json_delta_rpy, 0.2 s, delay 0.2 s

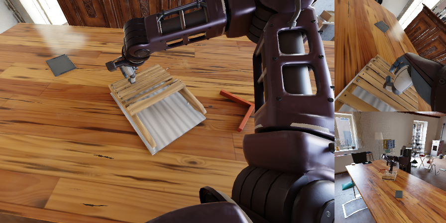R 527 -69 94, -1 3 -100, 98 21 -1, 5, tips 15 27 91, 15 52 91, 5 37 62, -8 34 55, -18 33 50. Base. Head -24 53. Camera 119 -32 431, 55 -24 -80, -41 -91 0

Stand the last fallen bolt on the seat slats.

{"arm": {"position": {"x": 11.3, "y": -21.9, "z": 3.2}, "rotation": {"roll": 1.1, "pitch": 0.3, "yaw": -0.2}, "grip": 0.06}}
